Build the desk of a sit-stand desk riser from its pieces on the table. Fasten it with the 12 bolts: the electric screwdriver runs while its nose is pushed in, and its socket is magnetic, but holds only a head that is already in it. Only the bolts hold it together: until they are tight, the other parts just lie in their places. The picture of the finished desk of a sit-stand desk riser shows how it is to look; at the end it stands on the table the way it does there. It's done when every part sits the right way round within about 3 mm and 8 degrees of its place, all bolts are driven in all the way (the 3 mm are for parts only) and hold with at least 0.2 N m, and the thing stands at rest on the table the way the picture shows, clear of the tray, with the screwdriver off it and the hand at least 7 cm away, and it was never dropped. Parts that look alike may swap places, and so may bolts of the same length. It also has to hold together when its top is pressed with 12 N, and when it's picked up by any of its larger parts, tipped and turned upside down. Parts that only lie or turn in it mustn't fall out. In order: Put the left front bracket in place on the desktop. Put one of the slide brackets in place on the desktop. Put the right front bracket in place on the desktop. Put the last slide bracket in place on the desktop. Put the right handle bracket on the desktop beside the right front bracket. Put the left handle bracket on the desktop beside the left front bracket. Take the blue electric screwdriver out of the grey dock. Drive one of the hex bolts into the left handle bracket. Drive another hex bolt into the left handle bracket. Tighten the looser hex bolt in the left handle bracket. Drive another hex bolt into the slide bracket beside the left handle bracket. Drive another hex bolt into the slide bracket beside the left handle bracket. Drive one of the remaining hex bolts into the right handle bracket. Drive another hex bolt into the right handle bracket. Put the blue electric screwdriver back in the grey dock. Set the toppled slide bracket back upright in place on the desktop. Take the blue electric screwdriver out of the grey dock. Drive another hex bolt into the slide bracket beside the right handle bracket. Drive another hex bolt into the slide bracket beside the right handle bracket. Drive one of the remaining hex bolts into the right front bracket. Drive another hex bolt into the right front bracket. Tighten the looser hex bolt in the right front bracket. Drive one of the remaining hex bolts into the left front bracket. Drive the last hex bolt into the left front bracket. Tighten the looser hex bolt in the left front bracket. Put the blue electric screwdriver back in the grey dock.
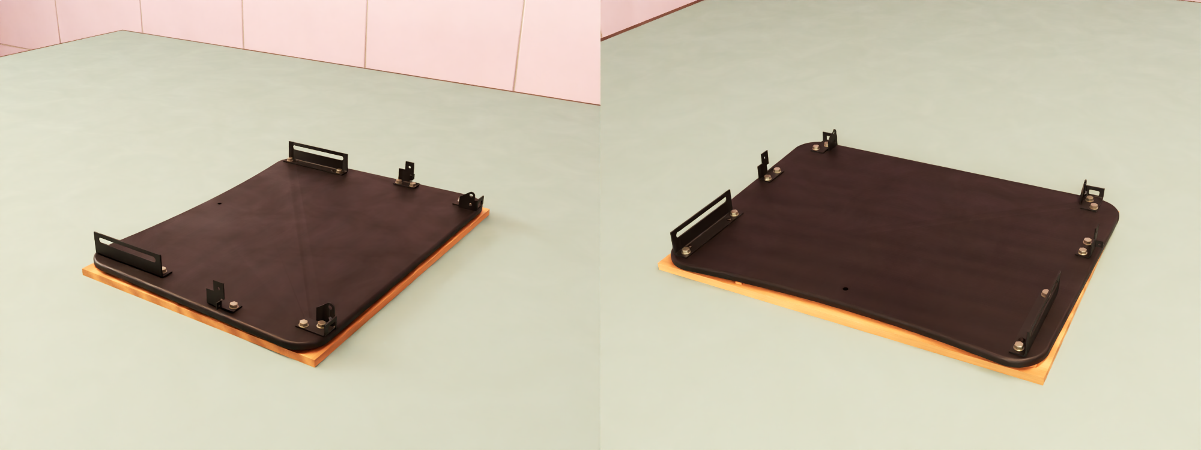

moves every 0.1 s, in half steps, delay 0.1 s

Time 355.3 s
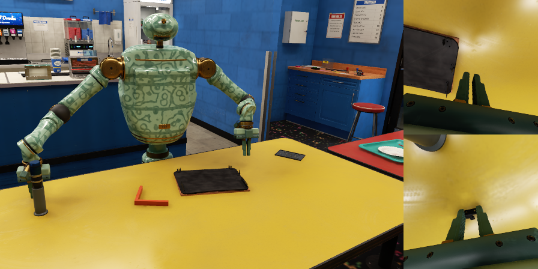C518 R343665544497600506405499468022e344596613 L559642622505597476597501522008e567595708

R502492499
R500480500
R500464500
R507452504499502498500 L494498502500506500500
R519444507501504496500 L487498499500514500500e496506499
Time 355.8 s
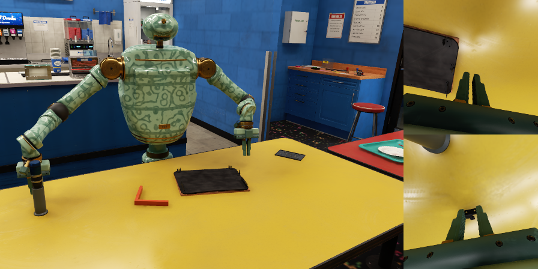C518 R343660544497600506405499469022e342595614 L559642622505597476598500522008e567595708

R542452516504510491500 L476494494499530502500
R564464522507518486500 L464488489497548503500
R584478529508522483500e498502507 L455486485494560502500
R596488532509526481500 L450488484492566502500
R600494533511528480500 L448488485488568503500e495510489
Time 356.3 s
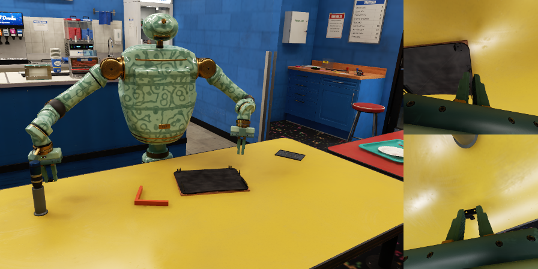C518 R359650550508599509402510483022e338592616 L549640620493596473598502481008e567595706

R601494535513526480500 L450486482486568504500
R601494537514526482500e511514503 L448484483484566502500
R602494539514526482500 L448486485480566501500
R602492539516526481500 L449488487477564500500e487518491
R604490538516526481500 L449488487475564500500
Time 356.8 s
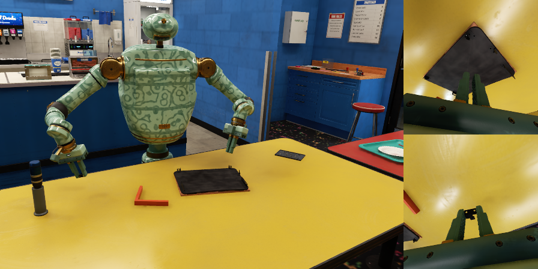C518 R386648560527595516404526509022e339595617 L536636616473591470567495426008e565598703

R605490536516526481500e523524500 L450486484473564501500
R602488535518526483500 L450486482471562501500
R602488535518524483500e531530500 L450486482467560501500e477526483
R602490535518524483500 L450484482465560499500
R604490534521524484500 L448484483463558500500
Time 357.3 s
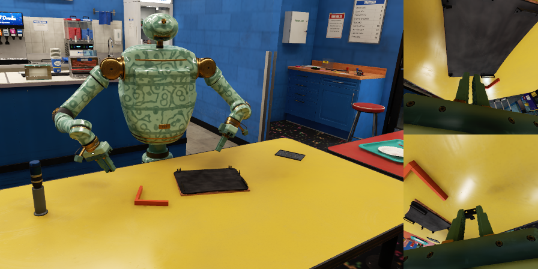C518 R414646570546586522414536537022e345601617 L523633612454583467515471406008e561603699

R604486534521522484500e544534501 L448486485461556500500e469528485
R605486536521520484500 L448488485458554499500
R603484537521522484500e550536507 L448488485456554499500
R599482536523522486500 L450486482454552500500
R599484536523520486500e555532510 L450486482452550500500
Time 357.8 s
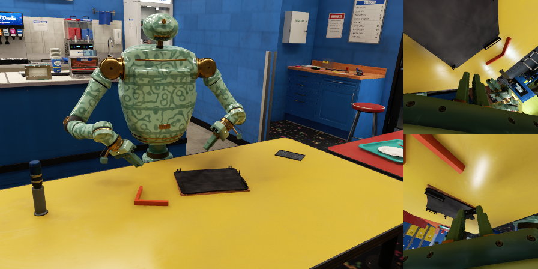C518 R442642580562573527430537561022e357610618 L509630607437570467468437429008e553611694

R601486535523518486500 L448486485448548499500
R600484533525518485500e564532514 L448486483446544500500
R597484530525518485500 L448488483452538500500
R595486528524516487500 L450492484459532501500e453522479
R575490523518512491500 L457502485471522500500
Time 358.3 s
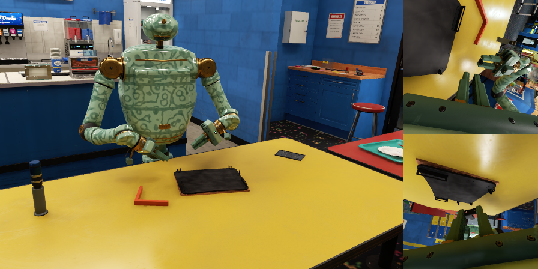C518 R469639589576557531446528579022e374618620 L495627601423554467449416482008e543617688

R548494516512508493500 L463512487485510500500
R525496508507506496500 L470514489
R509498504 L480512493498500501500
L489506497
hold
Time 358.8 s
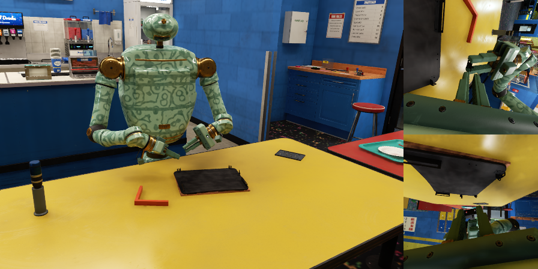C518 R479637592580552532451523584022e382621623 L487630598420550467448415495008e534621685

L500500500
hold
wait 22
L498500499
L493504498
L488506495
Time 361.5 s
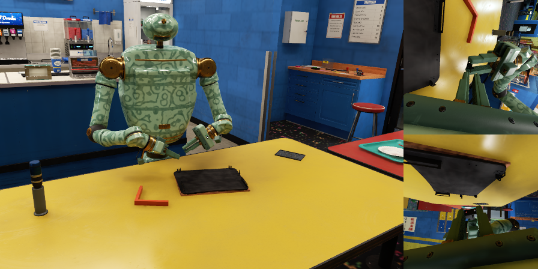C518 R479637592580552532451523584022e382621623 L487630598420551467448415495008e533621685

L484508494501500502500
L483508492
L488510493
L490508494498500501500
L491504496
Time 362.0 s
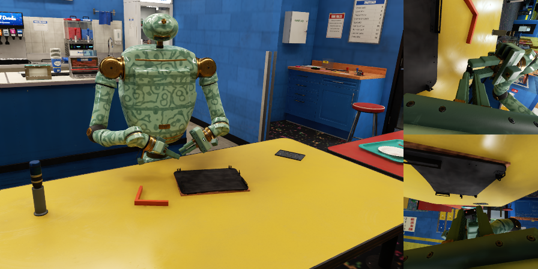C518 R479637592580552532451523584022e382621623 L483633596420550467449414495008e530622683

L493504498
L496502499
L498500499
hold
L500500500
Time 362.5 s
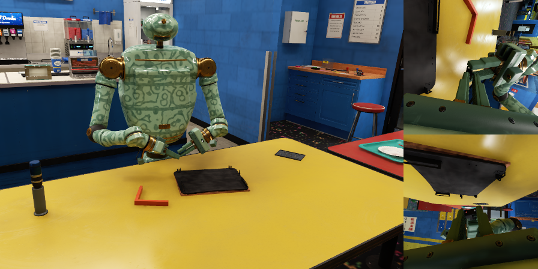C518 R479637592580552532451523584022e382621623 L481634595420549467449414495008e529622683

L501500502500500500492
hold
hold
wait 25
R500498500500500500515
R500498500500500500512
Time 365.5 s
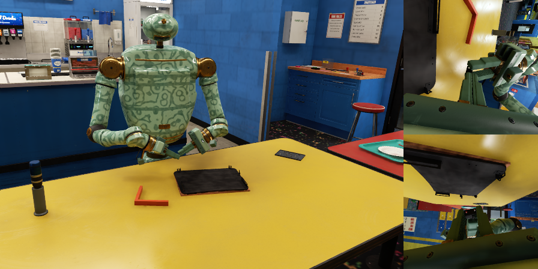C518 R479637592580552532451523584022e382621623 L482634595420549467449414495000e529622683

hold
hold
hold
R498498501
R496496501
R489492497e496500501
